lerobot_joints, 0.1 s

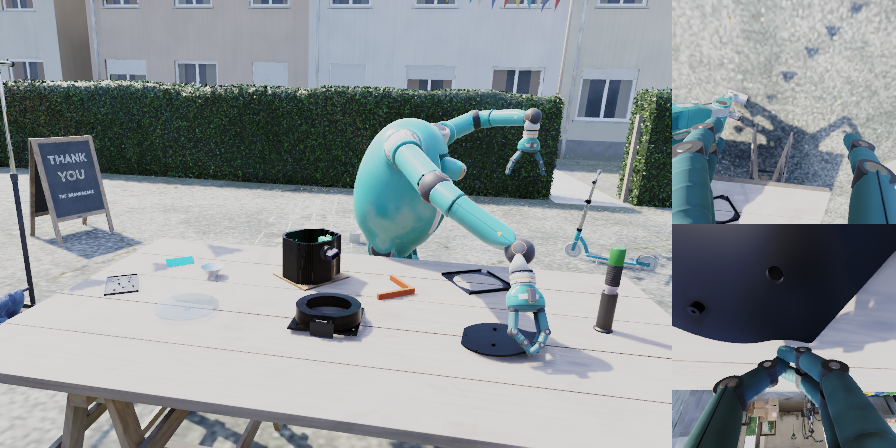R joints 52 68 -66 41 65 -46 -25, 500 -741 41, 24 -52 -82, 91 42 -1, 0, tips 0 -3 143, 12 1 145, -12 1 145. L joints 79 93 -60 107 -76 94 55, 398 389 302, 0 0 -100, 94 34 0, 126, tips 0 75 145, 12 -74 147, -12 -74 147. Torso joints 486. Base. Camera 474 -1817 587, -39 88 -26, 91 41 3
{"right_j1.pos": 51.9, "right_j2.pos": 67.8, "right_j3.pos": -66.2, "right_j4.pos": 40.8, "right_j5.pos": 64.9, "right_j6.pos": -46.0, "right_j7.pos": -24.6, "right_grip.pos": 0, "right_thumb_x.pos": 0.0, "right_thumb_y.pos": -2.5, "right_thumb_z.pos": 143.4, "right_index_x.pos": 11.5, "right_index_y.pos": 0.9, "right_index_z.pos": 145.1, "right_middle_x.pos": -11.5, "right_middle_y.pos": 0.9, "right_middle_z.pos": 145.1, "left_j1.pos": 78.8, "left_j2.pos": 93.2, "left_j3.pos": -59.7, "left_j4.pos": 107.5, "left_j5.pos": -76.1, "left_j6.pos": 94.2, "left_j7.pos": 54.5, "left_grip.pos": 100, "left_thumb_x.pos": 0.0, "left_thumb_y.pos": 75.1, "left_thumb_z.pos": 145.4, "left_index_x.pos": 11.5, "left_index_y.pos": -74.1, "left_index_z.pos": 146.5, "left_middle_x.pos": -11.5, "left_middle_y.pos": -74.1, "left_middle_z.pos": 146.5, "t1.pos": 486.5, "forward.pos": 0.0, "left.pos": 0.0, "turn_left.pos": 0.0}

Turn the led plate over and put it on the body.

{"right_j1.pos": 51.8, "right_j2.pos": 66.6, "right_j3.pos": -66.1, "right_j4.pos": 39.3, "right_j5.pos": 64.8, "right_j6.pos": -45.4, "right_j7.pos": -24.9, "right_grip.pos": 0, "right_thumb_x.pos": 0.0, "right_thumb_y.pos": 14.9, "right_thumb_z.pos": 132.7, "right_index_x.pos": 11.5, "right_index_y.pos": -12.6, "right_index_z.pos": 137.7, "right_middle_x.pos": -11.5, "right_middle_y.pos": -12.6, "right_middle_z.pos": 137.7, "left_j1.pos": 78.8, "left_j2.pos": 93.2, "left_j3.pos": -59.7, "left_j4.pos": 107.4, "left_j5.pos": -76.1, "left_j6.pos": 94.2, "left_j7.pos": 54.5, "left_grip.pos": 100, "left_thumb_x.pos": 0.0, "left_thumb_y.pos": 75.1, "left_thumb_z.pos": 145.4, "left_index_x.pos": 11.5, "left_index_y.pos": -74.1, "left_index_z.pos": 146.5, "left_middle_x.pos": -11.5, "left_middle_y.pos": -74.1, "left_middle_z.pos": 146.5, "t1.pos": 486.5, "forward.pos": -0.1, "left.pos": 0.0, "turn_left.pos": 0.0}
